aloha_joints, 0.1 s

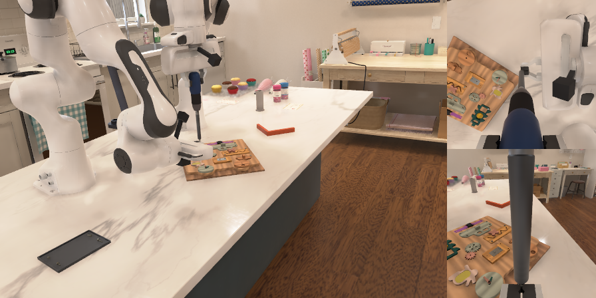R joints -23 19 17 144 88 76 -162, 487 -210 156, 15 98 -15, 99 -15 0, 2. L joints 21 36 45 76 -26 78 51, 489 -198 349, 1 -1 -100, -25 -97 0, 35. Camera 1167 -1151 567, -50 80 -35, 86 51 -6
[0.360, 0.621, 0.793, 1.322, -0.447, 1.368, 0.896, 0.43, -0.400, 0.326, 0.305, 2.518, 1.536, 1.322, -2.824, 0.02]

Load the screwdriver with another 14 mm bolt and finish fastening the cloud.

[0.360, 0.620, 0.793, 1.321, -0.448, 1.369, 0.896, 0.31, -0.402, 0.318, 0.304, 2.521, 1.535, 1.324, -2.822, 0.00]
